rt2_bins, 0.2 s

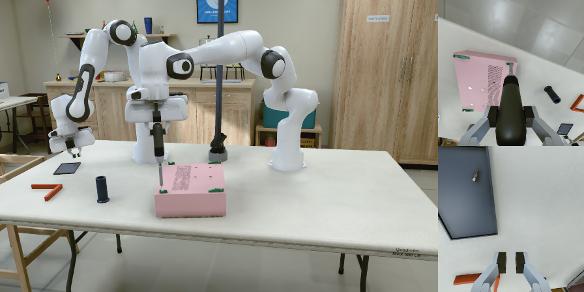R 275 -640 86, 2 19 -98, -31 93 18, 12. L 659 -83 322, 2 1 -100, 35 -94 0, 32. Camera 1748 316 617, -94 -17 -29, -17 99 -1

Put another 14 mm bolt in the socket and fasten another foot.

0 103 104 115 112 131 106 216 128 128 128 128 128 128 254
